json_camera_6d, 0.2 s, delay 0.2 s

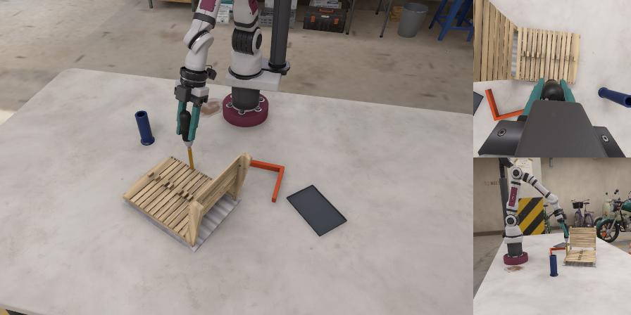R -137 -66 897, -20 86 47, -81 -41 42, 31. Camera 765, -1 -71 -70
{"arm": {"position": [-0.137, -0.066, 0.897], "rotation": [-0.551, 0.297, -0.780, -0.811, -0.411, 0.416], "gripper": 0.031}}

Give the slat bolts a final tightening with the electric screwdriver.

{"arm": {"position": [-0.137, -0.064, 0.899], "rotation": [-0.552, 0.300, -0.778, -0.810, -0.413, 0.416], "gripper": 0.000}}
